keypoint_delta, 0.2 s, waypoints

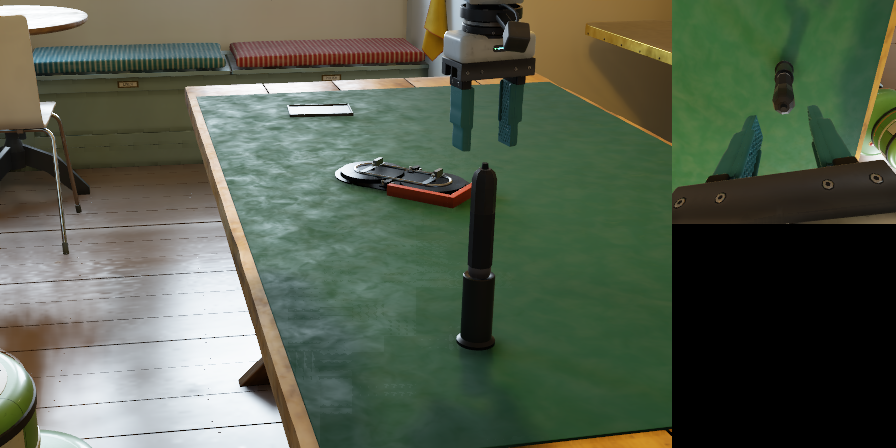R 175 314 1171, 0 100 0, -93 0 -36, 50. Base. Camera 578, 0 34 94, 100 0 0

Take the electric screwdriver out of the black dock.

R502557494499500501500500498 B500500500
